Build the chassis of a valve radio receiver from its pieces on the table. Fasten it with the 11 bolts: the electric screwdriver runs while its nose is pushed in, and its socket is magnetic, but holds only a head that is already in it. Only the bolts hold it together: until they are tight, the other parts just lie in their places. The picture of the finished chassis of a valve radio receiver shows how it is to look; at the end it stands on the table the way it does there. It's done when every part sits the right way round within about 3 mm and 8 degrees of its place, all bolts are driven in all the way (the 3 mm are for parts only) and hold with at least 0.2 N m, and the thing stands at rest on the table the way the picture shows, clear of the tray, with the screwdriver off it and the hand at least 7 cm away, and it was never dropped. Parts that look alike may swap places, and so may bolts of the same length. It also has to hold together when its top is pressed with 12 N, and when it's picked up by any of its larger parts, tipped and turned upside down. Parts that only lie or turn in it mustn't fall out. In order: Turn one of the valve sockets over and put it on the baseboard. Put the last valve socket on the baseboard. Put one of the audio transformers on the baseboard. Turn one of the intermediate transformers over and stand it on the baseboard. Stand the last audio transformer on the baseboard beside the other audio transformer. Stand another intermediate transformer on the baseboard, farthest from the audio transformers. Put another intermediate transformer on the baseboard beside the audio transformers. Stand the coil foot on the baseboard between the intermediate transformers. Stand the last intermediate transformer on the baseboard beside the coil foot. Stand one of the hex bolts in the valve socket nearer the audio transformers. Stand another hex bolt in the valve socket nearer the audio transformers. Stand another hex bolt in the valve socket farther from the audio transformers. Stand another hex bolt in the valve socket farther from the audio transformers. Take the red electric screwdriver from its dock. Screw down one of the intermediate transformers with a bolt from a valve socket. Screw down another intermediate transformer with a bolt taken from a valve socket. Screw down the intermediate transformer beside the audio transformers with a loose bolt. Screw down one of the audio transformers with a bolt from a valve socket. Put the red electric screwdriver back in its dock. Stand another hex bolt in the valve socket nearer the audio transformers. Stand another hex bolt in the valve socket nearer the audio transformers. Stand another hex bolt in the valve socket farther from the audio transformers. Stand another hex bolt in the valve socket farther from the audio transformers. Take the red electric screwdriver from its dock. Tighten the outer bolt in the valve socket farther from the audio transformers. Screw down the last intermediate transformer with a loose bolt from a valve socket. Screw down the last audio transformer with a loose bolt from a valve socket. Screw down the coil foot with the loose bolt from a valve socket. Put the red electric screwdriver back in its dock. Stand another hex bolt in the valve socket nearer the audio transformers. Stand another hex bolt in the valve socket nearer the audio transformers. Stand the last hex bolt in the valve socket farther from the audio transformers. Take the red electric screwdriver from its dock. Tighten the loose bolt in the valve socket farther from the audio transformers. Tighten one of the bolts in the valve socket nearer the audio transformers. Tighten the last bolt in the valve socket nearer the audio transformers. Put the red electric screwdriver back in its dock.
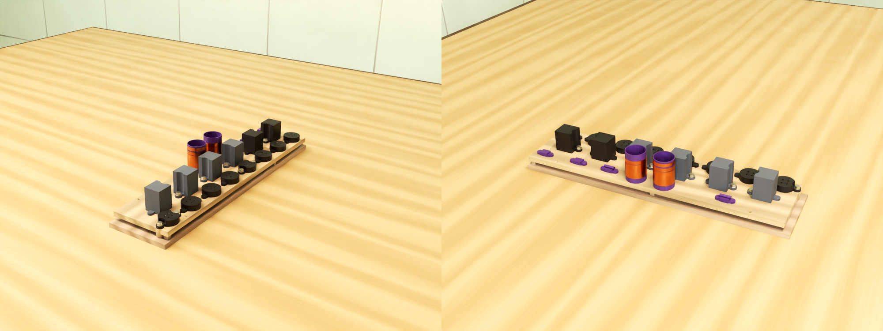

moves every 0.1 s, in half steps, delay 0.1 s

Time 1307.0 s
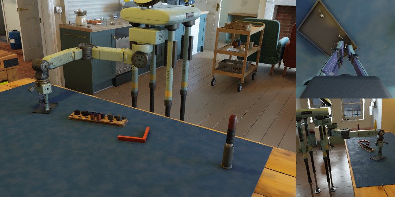C522 R358673633500600500573500432011e404609711

R499510498500496500500
hold
hold
hold
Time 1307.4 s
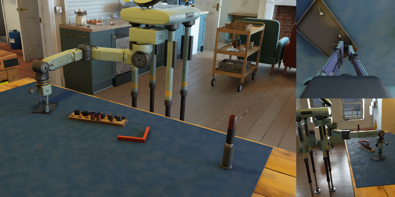C522 R358675633500600500575500434011e403610711

R502502499
hold
R500504500
R500504500500500500495
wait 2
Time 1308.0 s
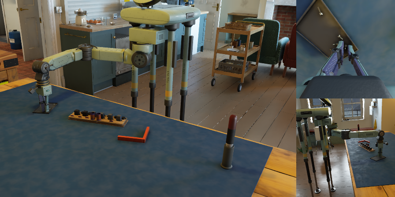C522 R358675633500600500575500434011e404610711

hold
hold
R500502500500500500497
hold
